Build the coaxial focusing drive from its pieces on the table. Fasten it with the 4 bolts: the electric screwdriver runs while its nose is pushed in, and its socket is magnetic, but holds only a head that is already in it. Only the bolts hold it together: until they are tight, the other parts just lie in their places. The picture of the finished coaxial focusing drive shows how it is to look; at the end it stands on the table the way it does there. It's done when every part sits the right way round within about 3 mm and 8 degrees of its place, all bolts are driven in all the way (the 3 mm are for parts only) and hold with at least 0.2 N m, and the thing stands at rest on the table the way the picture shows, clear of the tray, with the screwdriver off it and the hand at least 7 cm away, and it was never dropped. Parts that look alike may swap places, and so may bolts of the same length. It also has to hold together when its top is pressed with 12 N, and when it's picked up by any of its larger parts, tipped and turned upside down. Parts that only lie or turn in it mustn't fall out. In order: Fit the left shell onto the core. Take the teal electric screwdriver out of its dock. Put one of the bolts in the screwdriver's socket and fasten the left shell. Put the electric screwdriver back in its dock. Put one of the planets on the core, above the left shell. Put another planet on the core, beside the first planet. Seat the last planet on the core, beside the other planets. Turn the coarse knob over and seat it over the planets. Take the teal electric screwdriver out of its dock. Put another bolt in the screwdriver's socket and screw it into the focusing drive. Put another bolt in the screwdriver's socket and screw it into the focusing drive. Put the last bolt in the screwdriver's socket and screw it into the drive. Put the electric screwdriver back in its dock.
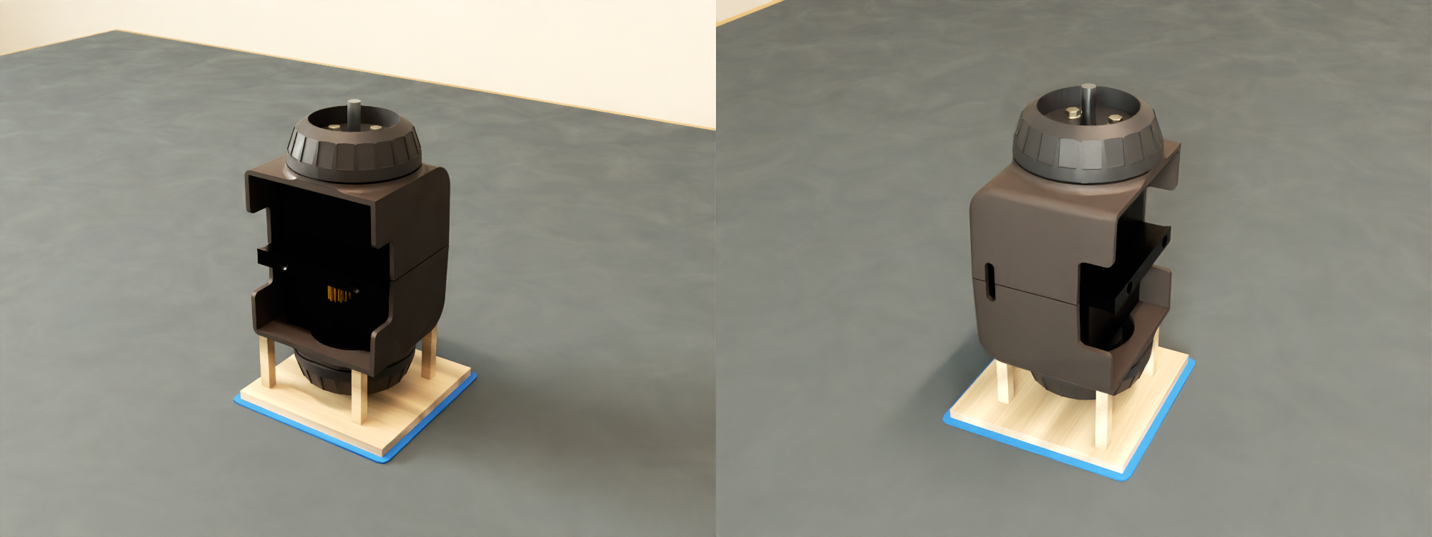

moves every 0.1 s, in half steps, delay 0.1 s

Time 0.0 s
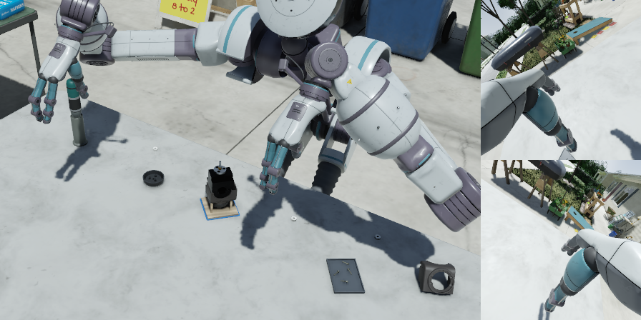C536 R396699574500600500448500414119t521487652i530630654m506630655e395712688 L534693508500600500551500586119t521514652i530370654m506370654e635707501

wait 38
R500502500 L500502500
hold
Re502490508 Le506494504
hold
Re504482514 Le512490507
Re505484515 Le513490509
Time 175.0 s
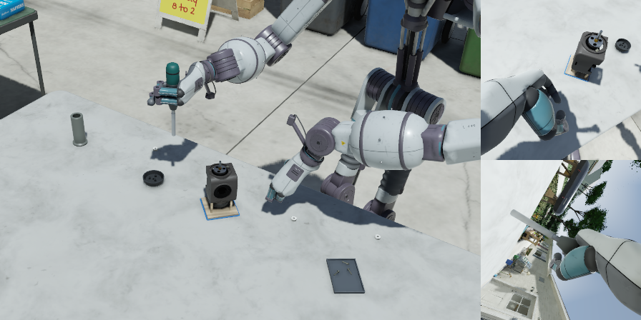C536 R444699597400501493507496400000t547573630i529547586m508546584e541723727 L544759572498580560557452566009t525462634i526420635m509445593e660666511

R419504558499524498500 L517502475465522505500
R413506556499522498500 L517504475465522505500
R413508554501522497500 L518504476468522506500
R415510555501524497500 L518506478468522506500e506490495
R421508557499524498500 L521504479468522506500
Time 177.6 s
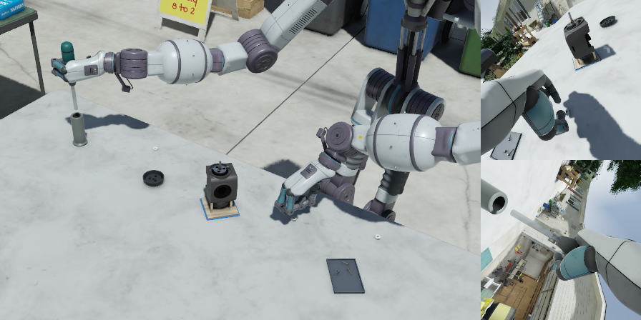C536 R369709654418501558442496418000t547573630i529547586m508546584e527716701 L554767556500600500587500550009t525462634i526420635m509445593e665665510

hold
hold
Rm500508489
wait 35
Rm501508489
hold
R500502500
R501512502
R501526502
R503542501
R502556499498500501500e509506491
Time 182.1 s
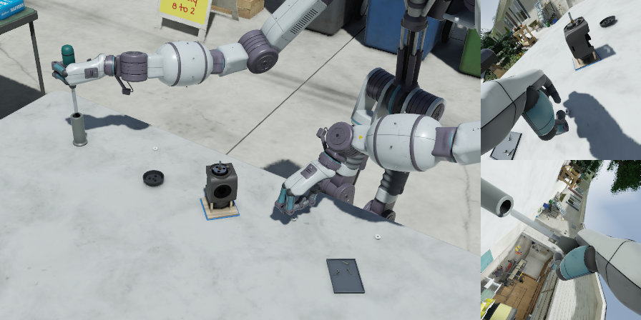C536 R369713654418501557443496418000t547573630i529547586m508546584e527717700 L554767556500600500587500550009t525462634i526420635m509445593e665665510

R501568497 L500500500
R501572497
R501576497m500508490
R502574499
R500564500
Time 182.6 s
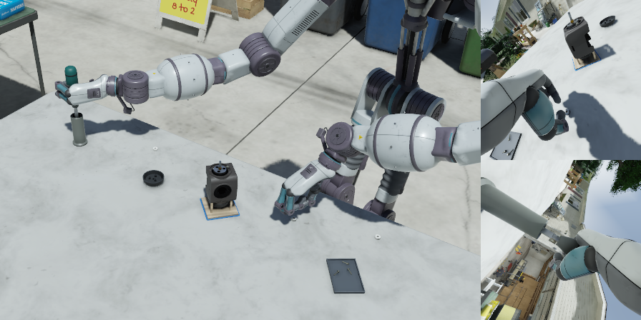C536 R369731654418500558442496418000t547573630i529547586m508546584e529718697 L554767556500600500587500550009t525462634i526420635m509445593e665665510

R499552503
R498532501
R500518500
hold
hold
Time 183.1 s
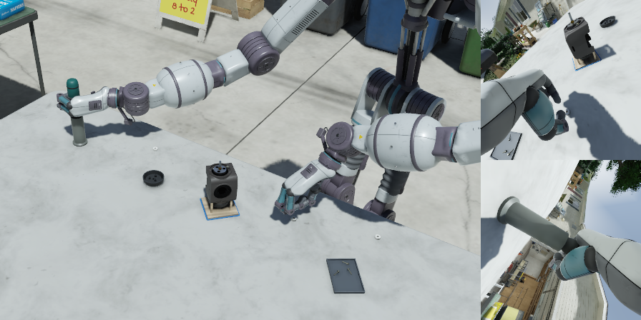C536 R369740654418501558442495418000t547573630i529547586m508546584e527716697 L554767556500600500587500550009t525462634i526420635m509445593e665665510

hold
hold
hold
hold
hold
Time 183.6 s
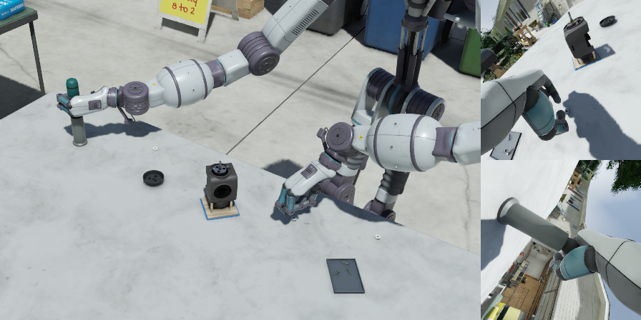C536 R369740654418502558442495418000t547573630i529547586m508546584e528716696 L554767556500600500587500550009t525462634i526420635m509445593e665665510

Rm500508489
R502506499503500501500t499507496i500502497m500503496
Rt499503501i500499507m500503499
Rt498481516i501502536m500501515
Rt493451525i504533564m500528553
Rt481434520i505576561m501563565
Rt476437506i505574531m502573548
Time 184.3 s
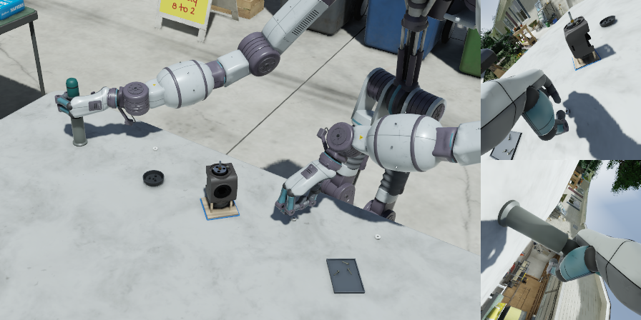C536 R369741653418503558442496419000t547551647i530549625m507548608e528717696 L554767556500600500587500550009t525462634i526420635m509445593e665666510

Rt483459496i501548500m502550515
Rt490480495i500517495m501528500
Rm500514499
hold
hold
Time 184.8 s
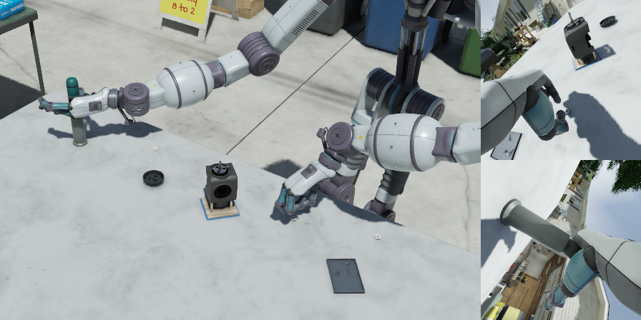C536 R369741654418502558442496418119t522487652i534626655m509628655e528717696 L554767556500600500587500550009t525462634i526420635m509445593e665665510

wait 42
L500502500
L499514498e494502501
L500528496
L500534496
L502532499
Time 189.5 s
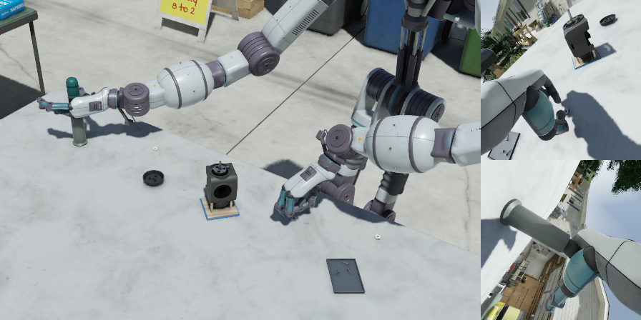C536 R369741654418502558442496419119t521486652i534625655m509630655e528717696 L553770555500600500587500550009t525462634i526420635m509445593e664666510

L500524500
L500520500
L500514500
L499510503
L498506501
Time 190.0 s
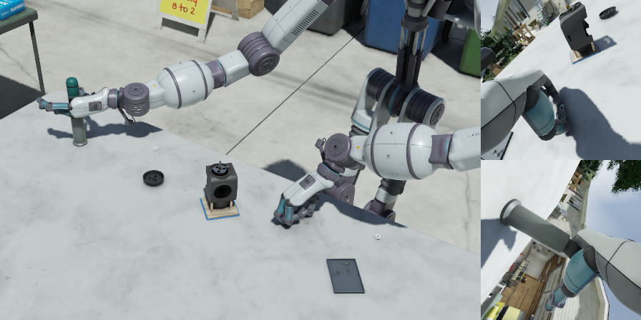C536 R369741654418502558442496418119t521486652i534625655m509630655e528717696 L554776555500600500587500550009t525462634i526420635m509445593e664669512

L498506501
Le494498501
hold
hold
Li499500501
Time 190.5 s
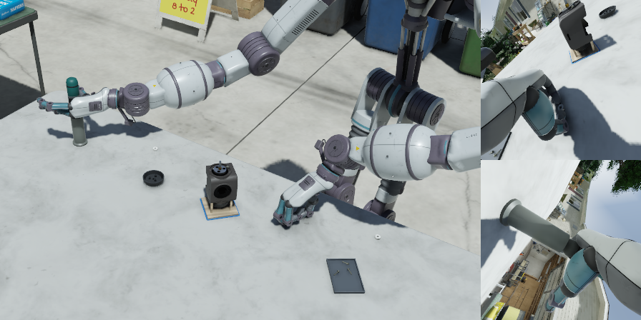C536 R369741654418502558442496418119t521486652i534625655m509630655e528716696 L553777555500600500587500550009t525462634i526421635m509445593e663670512

Lt500496500i500503501
Lt499495500i500504501
Li501505500
Lt500497500i501505500
Lt500498500i500505500
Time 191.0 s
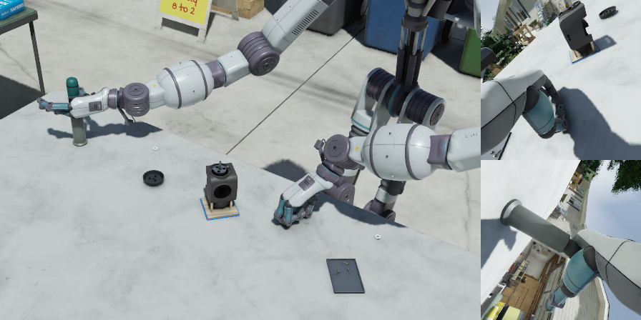C536 R369741654418502558442496419119t521486652i534625655m509630655e528717696 L553777555500600500587500550002t524458634i527425635m509445593e663670512

Lt501501499i500501500
L500502500t500499498i500502499m500500499
L502500499m500501496
R498498501 L502494499t500497499i500503499
L502488499m500500496
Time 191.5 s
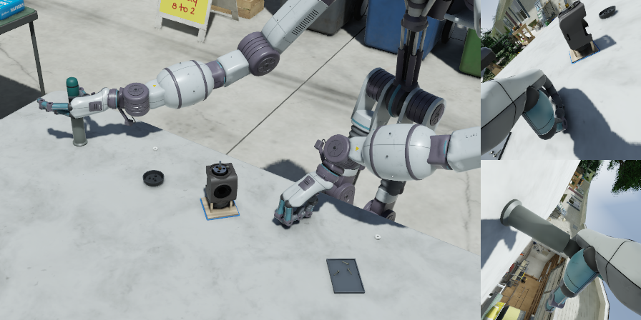C536 R369741654418502558442496419119t521486652i534625655m509630655e528717696 L553777555500600500587500550001t524457632i527427635m509446590e663670512

L500482500m500500496
L498480501t501497499i501503499m500500496
L498476501t501496499i501504499m500500496
L499476498i501505498m500500496
L499480498t500495498m500500497
